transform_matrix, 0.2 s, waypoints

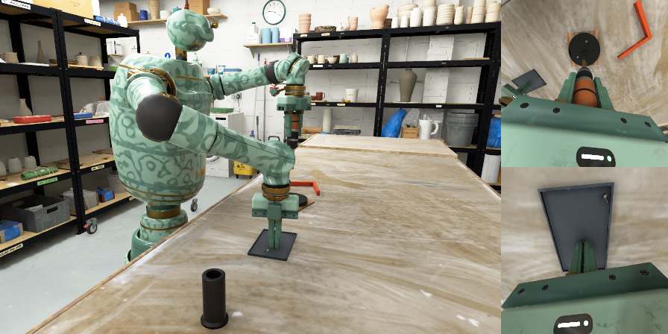R 459 -335 15, 0 0 -100, 100 3 0, 2. L 479 2 251, 0 0 -100, 71 71 0, 32. Base. Camera 535 -1092 385, -18 96 -23, 98 18 0
right matrix: -0.032 0.999 0.001 0.459 0.999 0.032 0.000 -0.335 0.000 0.001 -1.000 0.015; gripper: 0.002
left matrix: -0.707 0.707 -0.001 0.479 0.707 0.707 -0.003 0.002 -0.001 -0.002 -1.000 0.251; gripper: 0.032
base: 0.000 0.000 0.000

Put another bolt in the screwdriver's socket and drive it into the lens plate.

right matrix: -0.032 0.999 0.002 0.459 0.999 0.032 0.000 -0.335 0.000 0.002 -1.000 0.015; gripper: 0.000
left matrix: -0.707 0.707 -0.001 0.479 0.707 0.707 -0.003 0.002 -0.001 -0.003 -1.000 0.251; gripper: 0.022
